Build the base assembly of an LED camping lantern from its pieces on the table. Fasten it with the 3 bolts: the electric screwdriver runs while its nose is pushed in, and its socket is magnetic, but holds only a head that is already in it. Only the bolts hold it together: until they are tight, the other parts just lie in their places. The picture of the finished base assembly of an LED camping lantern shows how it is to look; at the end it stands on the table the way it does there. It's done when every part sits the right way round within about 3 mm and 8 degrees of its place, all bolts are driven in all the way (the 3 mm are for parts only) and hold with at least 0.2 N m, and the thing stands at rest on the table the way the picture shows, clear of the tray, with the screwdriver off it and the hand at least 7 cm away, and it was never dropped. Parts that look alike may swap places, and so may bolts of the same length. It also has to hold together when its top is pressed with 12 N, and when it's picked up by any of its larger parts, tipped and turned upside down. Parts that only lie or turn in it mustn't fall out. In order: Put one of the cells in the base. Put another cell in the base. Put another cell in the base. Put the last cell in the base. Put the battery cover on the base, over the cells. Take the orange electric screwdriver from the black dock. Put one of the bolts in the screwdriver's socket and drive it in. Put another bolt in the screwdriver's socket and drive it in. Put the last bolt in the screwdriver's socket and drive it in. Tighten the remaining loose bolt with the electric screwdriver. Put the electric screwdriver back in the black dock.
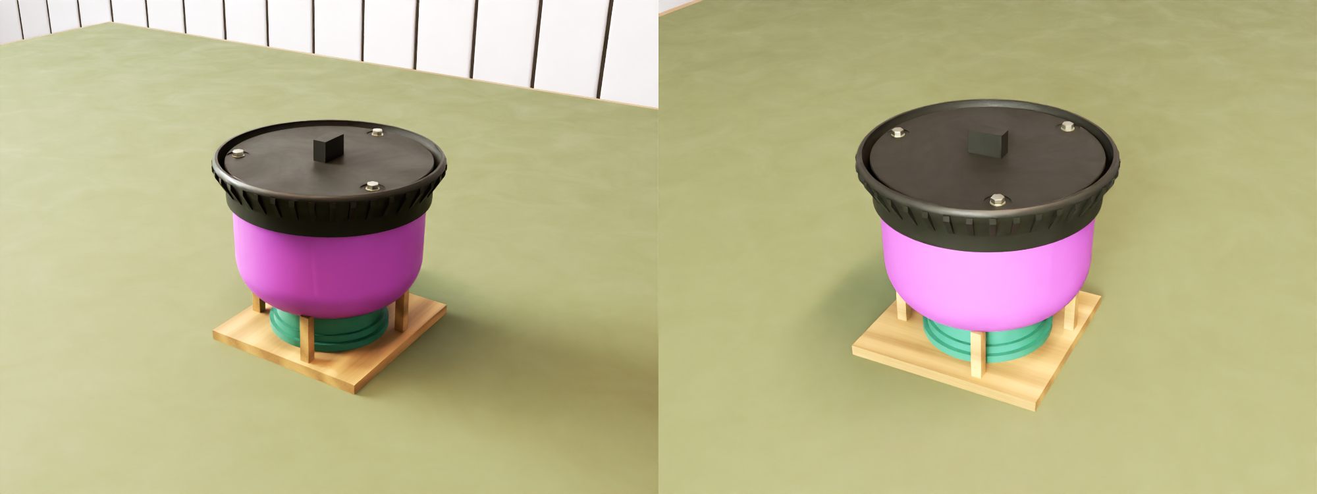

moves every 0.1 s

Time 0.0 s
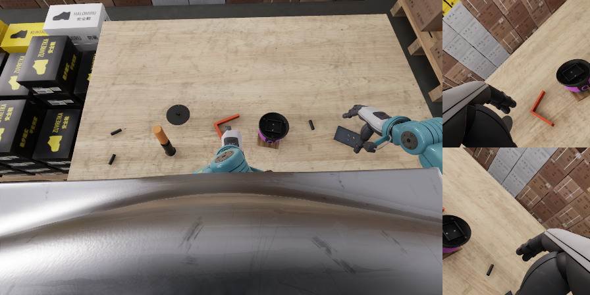C568 R597652324500600500495500600096t515488623i521606624m504606625e611585231 L504650304500600500504500400096t515512623i521394624m504394625e440609246 E498568

hold
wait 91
E501488
E504465
E507440
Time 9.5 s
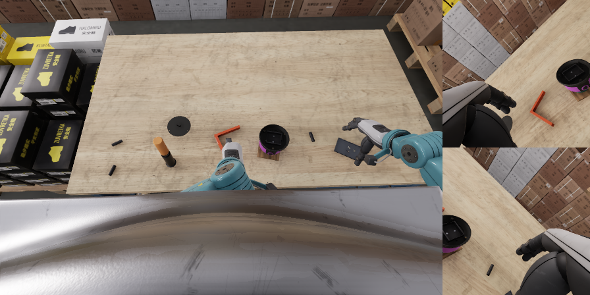C566 R598654318500600500497500600096t515488623i521606624m504606625e611587224 L505652299500600500503500400096t515512623i521394624m504394625e440610242 E498566

E508430
E507441
hold
hold
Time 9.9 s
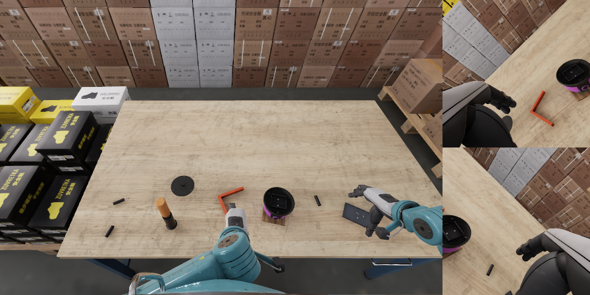C551 R604659312500600500500500600096t515488623i521606624m504606625e614593219 L510657297500600500500500400096t515512623i521394624m504394625e443616242 E500551

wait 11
Li501500500
Li502500500m501500500
Lm502500500
hold
hold
Li501500500
hold
hold
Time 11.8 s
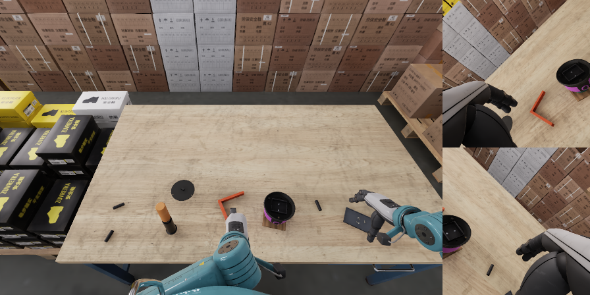C549 R604660312500600500500500600096t515488623i522605624m504606625e614593218 L510658296500600500500500400096t515512623i524395624m506394625e443616242 E500550

hold
hold
hold
hold
Ri501500500
Rm501500500
Ri502500500m502500500
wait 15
R501496503499502502500t500501500i500499500m500499500 L495498502
R502488509497506505500 L486495506500499500500
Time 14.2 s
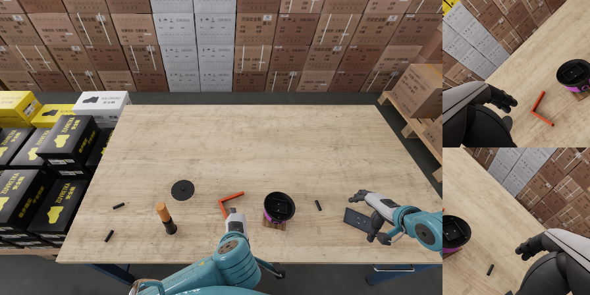C549 R604659312499600499501501600096t515488623i523605624m506606625e614593219 L510657297500600500500500400096t515512623i524395624m506394625e443616242 E500550

R503480516496511507500t500505501i501495501m500495500 L475491511500497500500t500498501i500502501m500501500
R503474520495514508500 L466488515500496500500t500494502i500505502m500503501
R504472521494515508500t500508501i500493501m500495500 L460485517500496500500t500485504i499511503m500508501
R504472521494516506500i500494500m501495500 L456484518500496500500t500474504i499515503m500514501e470496506
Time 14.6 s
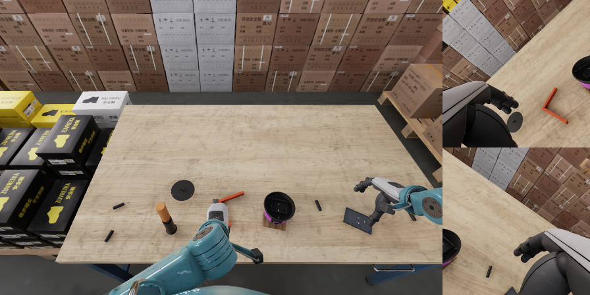C549 R605651318489599494516507598093t515493624i524600625m506602625e614594227 L499653301500600500504500400096t515508624i524398626m506396626e434616242 E500550

R504473521495517504500t500506500i500495500m501490500 L455484519500496500500t500474503i499515502m500514500
R503474521496518503500t500505500i500496500m500495500 L455484520500496500500t501469500i499516500m500516499
R503474520497519502500t500505500i500495500m500492500 L456484519500495501500t501482498i500511499m500510499
R503474518498519501500t500505500i500495500 L456483519500495501500t501485496i500509498m500508499
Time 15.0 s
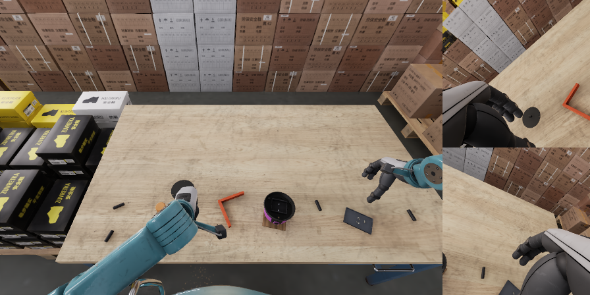C549 R607638328480598492543516589076t515501624i524592625m506593625e613595238 L478646310500600500511500401038t516472627i522420628m506416626e422614245 E500550

R503475517499518500500t500509500i500491500m500490500 L456483519500496500500t499512497i501502498m500506500e471490508
R502476516499518499500t500505500i500495500m500495500 L455483519500496500500t499521499i501494499m500499500
R501478516500519499500t500508500i500492500m500495500 L455484519500495500500t499511499i501502499m500506500
R501478516501519498500t500504500i500495500m500495500 L455484520500495500500t500507500i501499500m501500500
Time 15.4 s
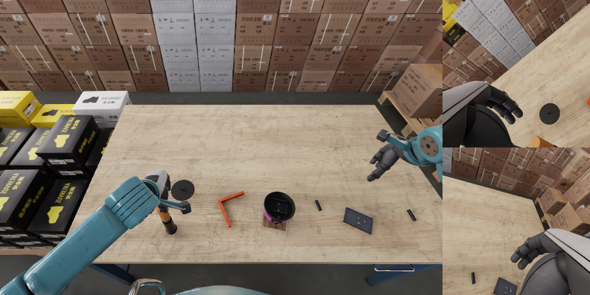C549 R608628335479598496566517574060t515509624i524584625m507584625e610595248 L459639318500600499517499402049t515484625i524420626m506420625e410609247 E500550

R502479515502518497500t500509500i500491500m500490500 L455483520500496501500t500504500i500498500m500498500
R501480514503518497500t500509500i500495500m500495500 L455482519500496501500t500508500i500492500m500493500
R501481513504518497500t500510500i500495500m500495500 L455482519500495500500t500503500i500497500m500497500e475483506
R501481513504518497500t500503500i500495500m500495500 L454482520500495500500
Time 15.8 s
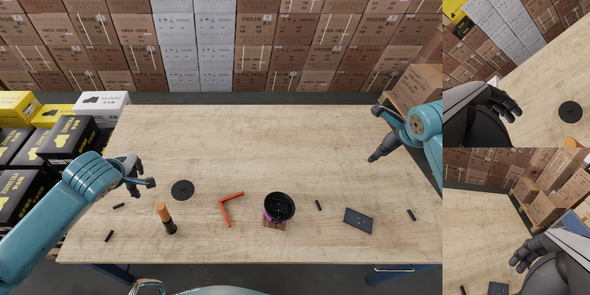C549 R608620341482598504581512557044t515518624i524577626m506577625e606595257 L442632325500600499522499403056t515489625i524417626m506417625e399603249 E500550

R501481513505517496500t500503500i500495500m500495500 L454483520500496500500t500498500i500500499
R500482513506517496500t500503500i500495500m500495500 L454484519500496500500t500490499i500504499m500504499
R500483512506517496500t499500500i500499500m500499500 L455484519500495500500t501480497i499508499m500509498
R501483511506517496500t500507499i500496499m500496499 L456483519500495501500t502468492i499516498m500516496
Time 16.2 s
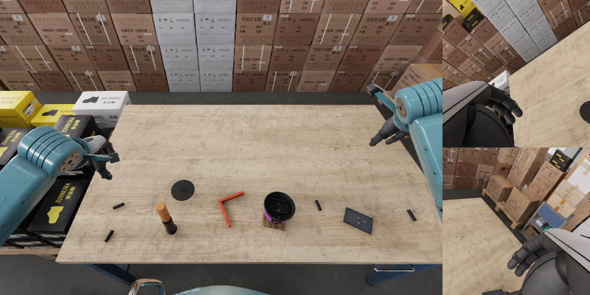C549 R609611347491598517595503532034t515522625i524571626m506571625e601595266 L421624335500600499530499405043t515479624i524421625m506422624e391596251 E500550

R500485510506515496500t501516496i499492498m500492497 L456482519501496501500t502472492i499516498m500516497
R500488509506513496500t502519495i499490498m500490497 L455482520501496500500t502477492i499516497m499515497
R500492506504509498500t500496501i500502501m500502501 L454483520500495500500t501492498i499509499m499508499
R501496503502504499500t499489503 L455484520500495500500t498523508i501494503m500494504
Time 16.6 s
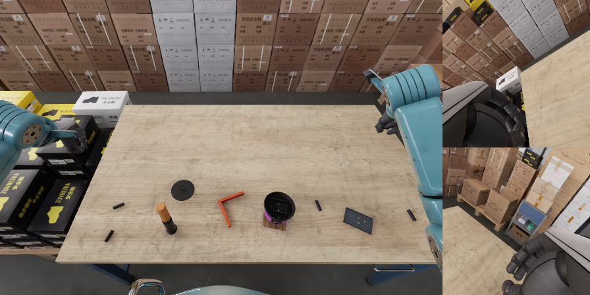C549 R609606351499597526599497513012t516536621i523564624m506563623e597594271 L402617343500600499536499407000t518450616i522440622m506440621e386590255 E500550

L456484519500496500500
L456483519500496500500m501492503
L457483518501495501500
L461485517501496501500
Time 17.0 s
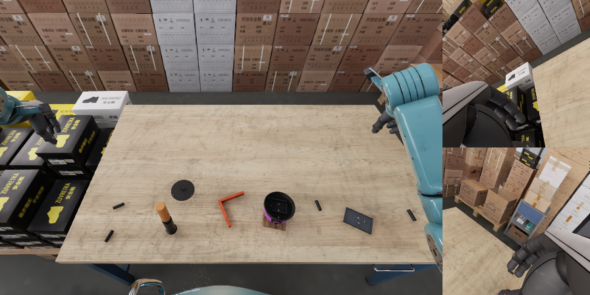C549 R609606351500597526599497512029t515525624i524569625m506569625e597594272 L383610351500600499542499409028t515475624i524431626m506431625e383583260 E500550

L468488514501497500500
L477491510500498500500
L487495506500498501500
L495498503
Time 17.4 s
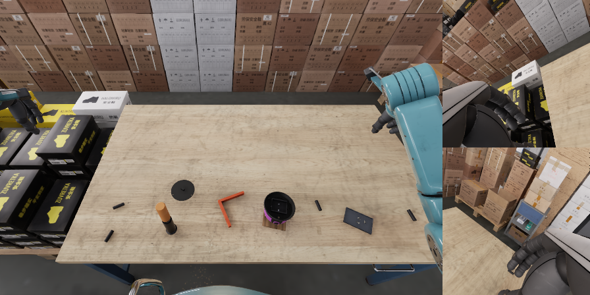C549 R609606351500597526599497513030t515525624i524569625m506569625e597594272 L373606356500600499545499411030t515476624i524431626m507430625e383579265 E500550

hold
hold
hold
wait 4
R500503499 L500503499
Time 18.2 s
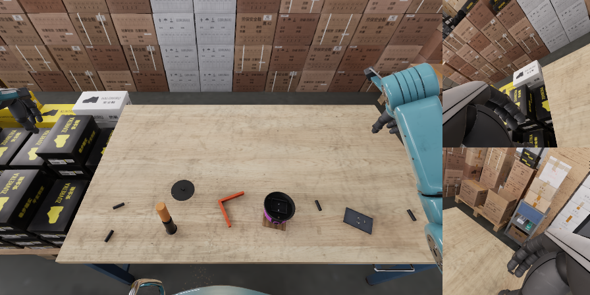C549 R609606351500597526599497513030t515525624i524569625m506569625e597594272 L372606356500600499545500411030t515476624i524431626m507430625e383579265 E500550

R500507499e495510500 L500508499e499507499
R500513500e491519502 L500513500e500514500
R499518500e490524502 L500518500e501520501
R500522500e491527502 L500521501e501524501
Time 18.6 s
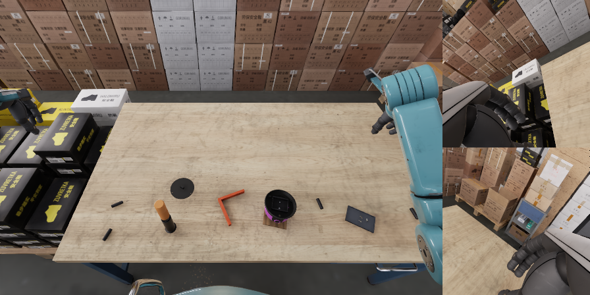C551 R609604350499597526599497513030t515525624i524569625m506569625e595592271 L372605353500600499546500411030t515476624i524431626m507430625e384577262 E500550

R500526500e491531502 L500526500e501528501
R500530500e491535503 L500530500e501532501
R500532500e492539503 L500533500e500536501
R500535500e493543505 L500535500e498539502
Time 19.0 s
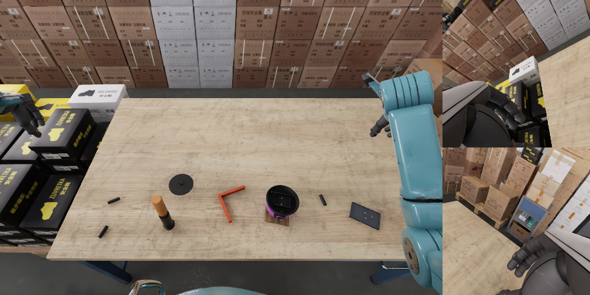C549 R611609358499597526599497514030t515525624i524569626m506569625e593597278 L374610361500600500546500411030t515476624i524431626m507430625e387581270 E500550

R500537500e494548506 L500537500e496543502
R500539500e496552509 L501538500e494546503
R500539500e497556511 L500538500e491549504
R500538500e499560514 L500538501e489551505
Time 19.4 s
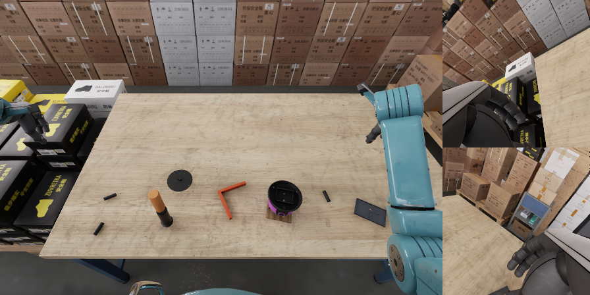C550 R611615354500597526599497512030t515525624i524569626m506569625e586600273 L374615360500600500545500411030t515476624i524431626m507430625e389584268 E500550

R500536500e500563517 L500536501e486552506
R500533500e502565520 L500534500e483553507
R500531500e503567522 L500531500e480553507
R500527500e503567524 L500527501e478551508
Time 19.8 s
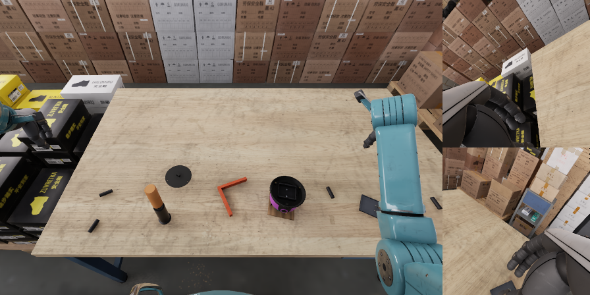C550 R610618348500597526599497512030t515525624i524569626m506569625e580603267 L373619354500600500545500410030t515476624i524431626m507430625e390587262 E500550

R500523500e503565525 L500523501e477549509
R500518500e503561526 L500518501e477545509
R500513500e503555526 L500513500e477540509
R500508500e502548525 L500507500e478533508
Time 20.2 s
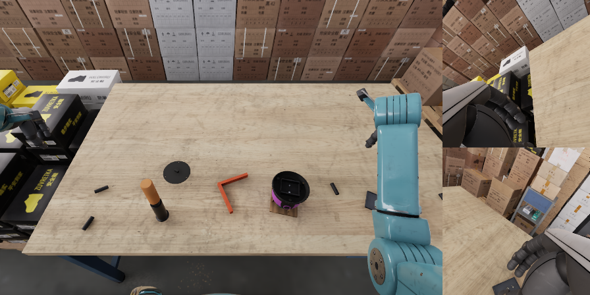C549 R609614351500597526599497512030t515525624i524569626m506569625e577602270 L372615356500600500545500411030t515476624i524431626m507430625e389585264 E500550

Re501539523 Le481525508
Re502530519 Le484518507
Re504521515 Le487512505
Re504513510
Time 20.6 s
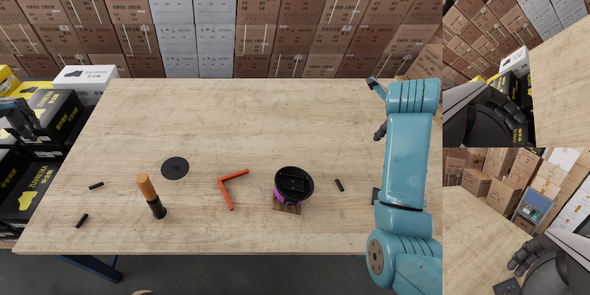C550 R611604349500597526599497513030t515525624i524569626m506569625e579599273 L374604354500600500545500411030t515476624i524431626m507430625e387580263 E500550

hold
hold
L499500500
hold
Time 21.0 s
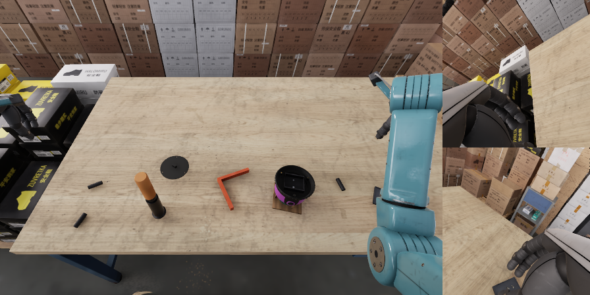C550 R609601348500596526599497513030t515525624i524569626m506569625e577598274 L371601352500600500546500411030t515476624i524431626m507430625e384579263 E500550

hold
R500502500 L500502500
R500506500e494506501 L500506500
R500511500e491512503 L500511500e500511500
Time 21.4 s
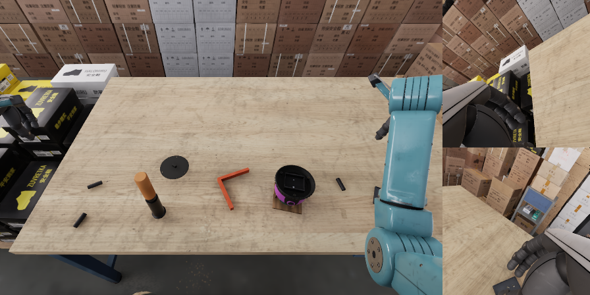C550 R610605348500597526599497513030t515525624i524569626m506569625e577601273 L373605353500600500545500411030t515476624i524431626m507430625e385581263 E500550

R500516500e490518504 L500517500e499517501
R500520501e491522504 L500520500e499522501
R500524500e492527505 L500524500e499526501
R500528500e492531505 L500528501e499530502
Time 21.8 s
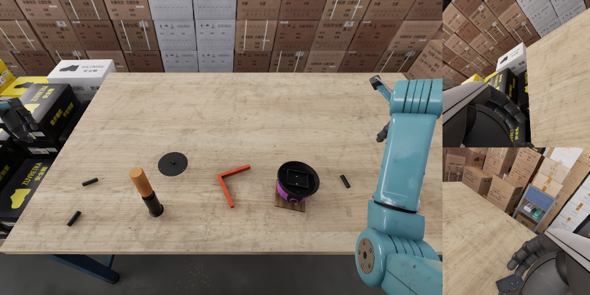C550 R607605341500597526599497513030t515525624i524569626m506569625e570602268 L370606346500600499545500411030t515476624i524431626m507430625e382581256 E500550

R500532500499500500500e492535506 L500532501e498534502
R500535500e492540507 L500535500e497538502
R499537500e493546509 L501538500499500500500e495542503
R500538500e493552512 L500538500e492545504
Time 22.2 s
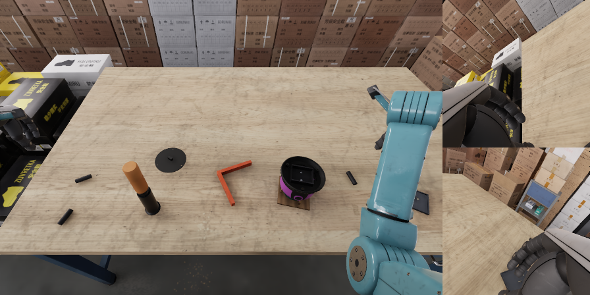C550 R612611345499597525599497513030t515525624i524569626m506569625e571605272 L375612350500600499545499411030t515476624i524431626m507430625e388586260 E500550

R500539500e494557516 L500539500e489549504
R500538500e495562520 L500538500e486552505
R500537500e495566524 L500537500e482554506
R500535500e495569528 L500535500e479554507
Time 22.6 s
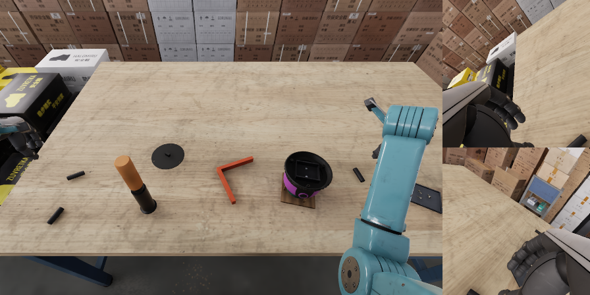C550 R611618334499597525599498512030t515525624i524569626m506569625e566608260 L374619340500600499545499411030t515476624i524431626m507430625e389591250 E500550

R500533500e496572531 L500532500e476555508
R500529500e496572534 L500529500e475554509
R500525499e496571536 L500525500e473552509
R499520499e495568537 L500520500e472548510
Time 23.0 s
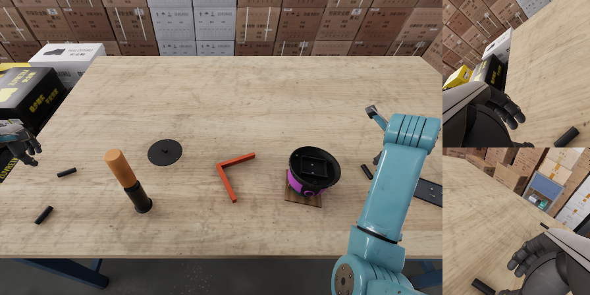C550 R610617335499597525599498513030t515525624i524569626m506569625e561608261 L372617339500600499546499411030t515476624i524431626m507430625e388591248 E500550

R499515499e496563537 L500515500e472543510
R500511499501500499500e495556536 L500509500e474537509
Re495546534 L500504500501500500500e476529508
Re497536529 Le479522507
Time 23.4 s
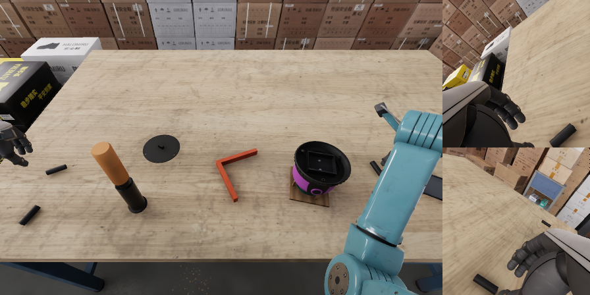C550 R612609334500597525599497511030t515525624i524569626m506569625e559604265 L375609342500600500544500410030t515476624i524431626m507430625e386586252 E500550

Re499527523 Le483515506
Re500519516 Le488509505
hold
R500500500500500500500
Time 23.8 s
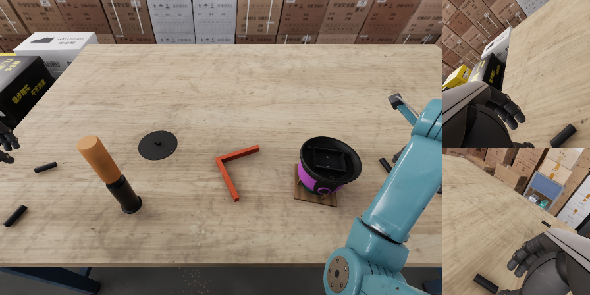C550 R610602324500597525599497512030t515525624i524569626m506569625e558605262 L373602330500600500545500411030t515476624i524431626m507430625e381583242 E500550

hold
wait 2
L500501500
hold
hold
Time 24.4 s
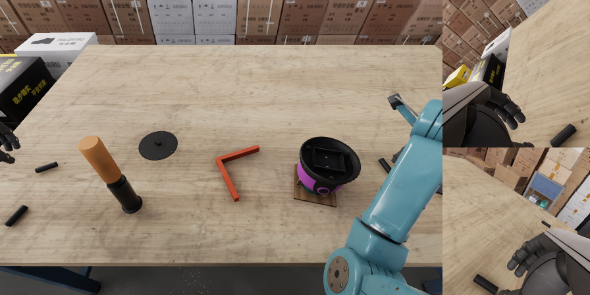C550 R609601325500597526599497512030t515525624i524569626m506569625e557603262 L372601331500600500545500411030t515476624i524431626m507430625e380582242 E500550

hold
hold
hold
R500500500
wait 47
R500504499497500500500e506502498
R501511497492499500500e515503496
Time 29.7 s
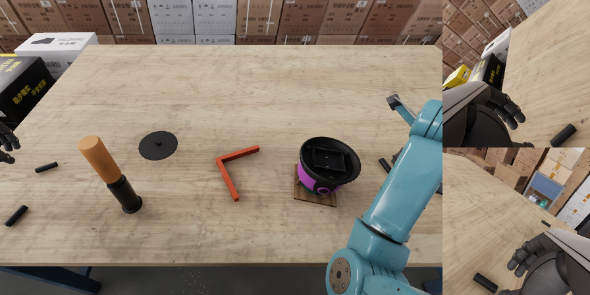C550 R610603324500597523599497512030t515525624i524569626m506569625e559605262 L373602331500600500545500411030t515476624i524431626m507430625e381583242 E500550

R502518496488499500500
R503522496486499500500e512500499
R502520497487499500500
R502516498490499500500
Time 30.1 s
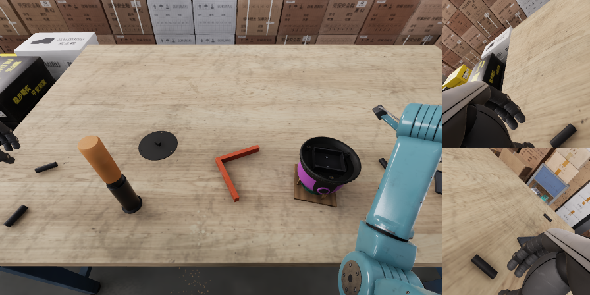C550 R611612322500600504599499514030t515525624i524569626m506569625e564605261 L373602330500600500545500411030t515476624i524431626m507430625e381583242 E500550

R501510499494499501500
hold
R500501500499500500500
hold
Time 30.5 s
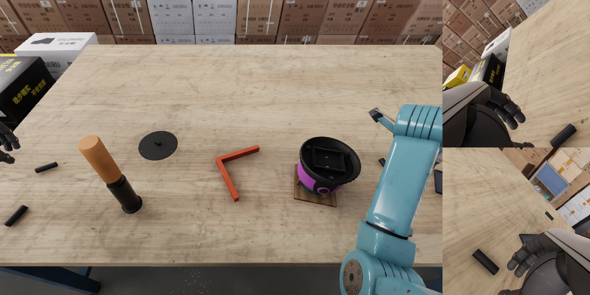C550 R611613322499600500599501515030t515525624i524569626m506569625e565605261 L373602330500600500545500411030t515476624i524431626m507430625e381583242 E500550

hold
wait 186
R501501504
R503503512
R505505520500501500500
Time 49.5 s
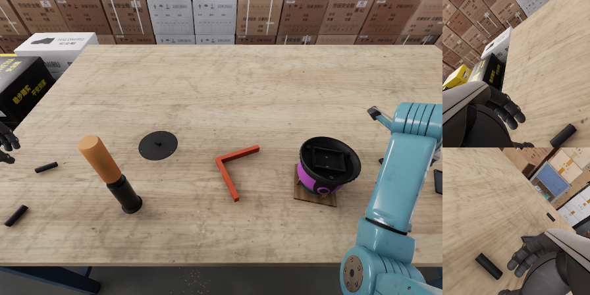C550 R612614325499600500599501515030t515525624i524569626m506569625e565604263 L373602331500600500545500411030t515476624i524431626m507430625e381583242 E500550

R506506523500502500500
R505508520
R504511512
R502510506
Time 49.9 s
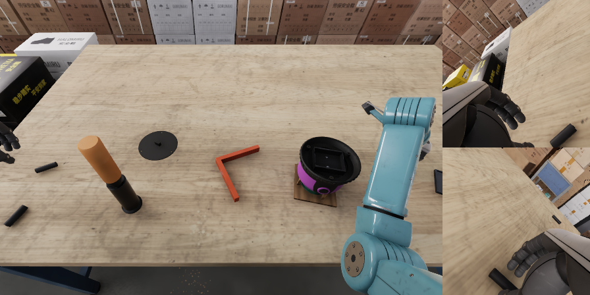C550 R614617332499600500599501513030t515525624i524569626m506569625e566601267 L373602330500600500545500411030t515476624i524431626m507430625e381583242 E500550

R501506502
hold
hold
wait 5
R499502500
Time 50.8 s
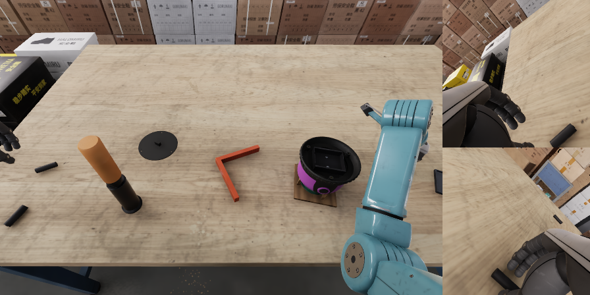C550 R614619332500600500599500513030t515525624i524569626m506569625e566601267 L373602330500600500545500411030t515476624i524431626m507430625e381583242 E500550

R499504500500501499500
R500505501
R500505501
R500500500
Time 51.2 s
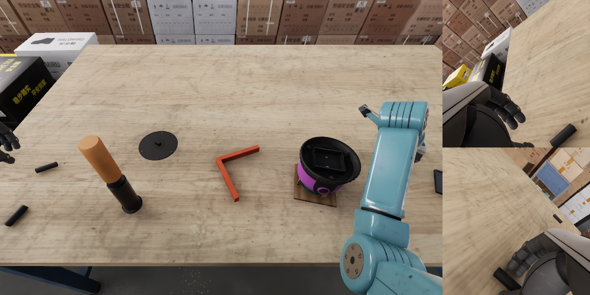C550 R613619333500600500599500512030t514524624i524569626m506569625e565600267 L372601330500600500545500411030t515476624i524431626m507430625e380582242 E500550

hold
hold
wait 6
Rt500501500i500499500
Rt500506500i500495500m500495500
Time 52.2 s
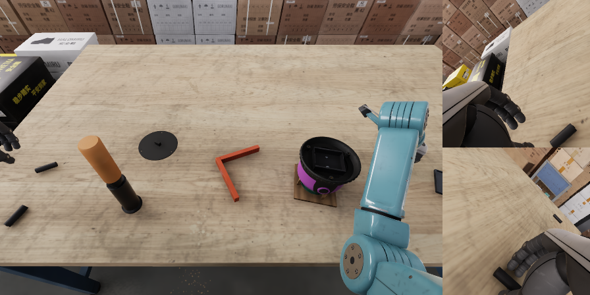C550 R614620333500600500599500512029t515525624i524569626m506569625e566602267 L373602330500600500545500411030t515476624i524431626m507430625e381583242 E500550

hold
Rt500506500i500494500m500495500
Rt500505500i500494500m500495500
Rt500504500i500494500m500495500
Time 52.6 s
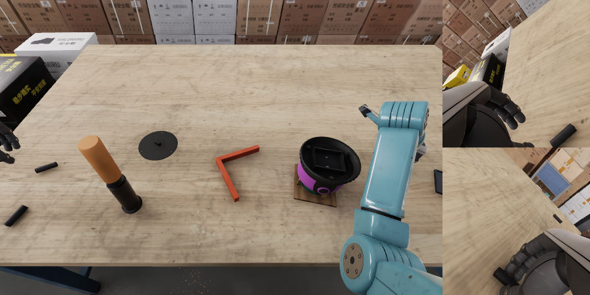C550 R614620333500600500599500512015t515531625i524561626m506562625e566602267 L373602330500600500545500411030t515476624i524431626m507430625e381583242 E500550

Rt500505500i500494500m500495500
Rt500505500i500494500m500495500
Rt500501500i500499500m500495500
Rt500505498i500497498m500499499
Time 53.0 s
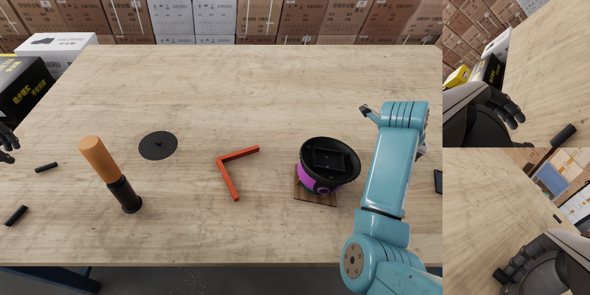C550 R614620333500600500599500512011t515532625i524558626m507558626e566601267 L373602331500600500545500411030t515476624i524431626m507430625e381583242 E500550

Rt501510497i499495498m500498498
Rt501516495i499493497m499496497
Rm499494497
Ri498492497
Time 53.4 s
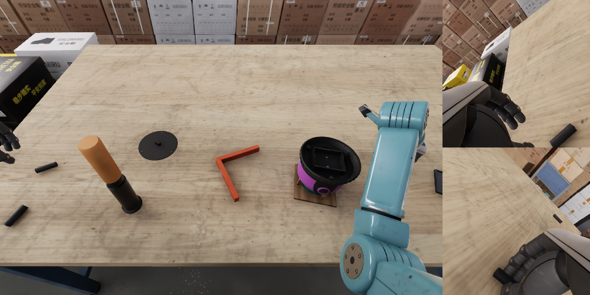C550 R614620333500600500599500512009t515534625i524557625m506558625e566602267 L373602330500600500545500411030t515476624i524431626m507430625e381583242 E500550

hold
hold
Rt502514496
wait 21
Rt502514495
hold
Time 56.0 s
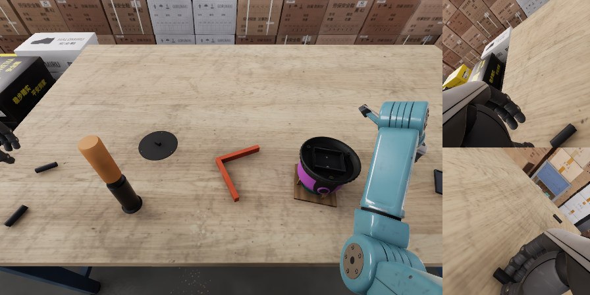C550 R614620333500600500599500512009t515534624i524558625m506558625e566602267 L373602330500600500545500411030t515476624i524431626m507430625e381583242 E500550

hold
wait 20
Rt503514496
hold
hold
